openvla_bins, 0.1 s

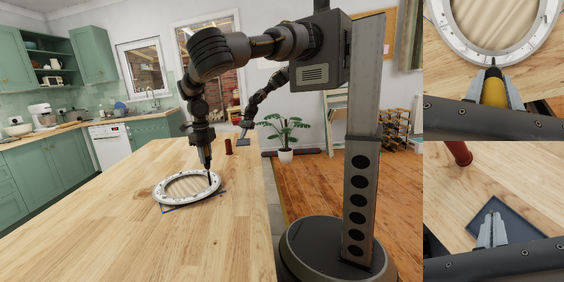R 210 -25 1399, -35 93 -14, -64 -12 76, 2. L -22 73 824, 15 95 28, 63 -30 71, 30. Base. Camera 440, -15 -95 -28

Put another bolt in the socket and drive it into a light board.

128 128 128 128 128 128 0 128 128 129 128 128 128 3 128 128 128
